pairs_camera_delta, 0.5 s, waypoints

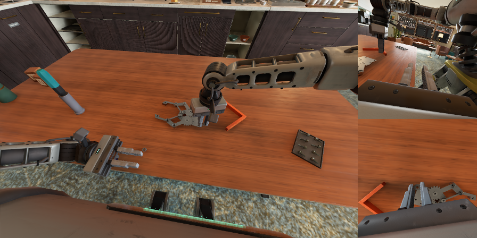R 99 16 486, 0 63 78, -98 14 -11, 16. L -127 119 353, 99 11 -8, -14 78 -61, 24. Base. Head 8 52. Camera 1231, 0 -61 -79

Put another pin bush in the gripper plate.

R: position x=-107 y=-15 z=+21 rotation rx=+0.3 ry=-9.4 rz=-11.4 grip=-16 | L: position x=+0 y=+0 z=+0 rotation rx=-0.1 ry=+0.1 rz=+0.0 | base forward=+0 left=+0 turn_left=+0.0 | head pan=+0.0 tilt=-0.1
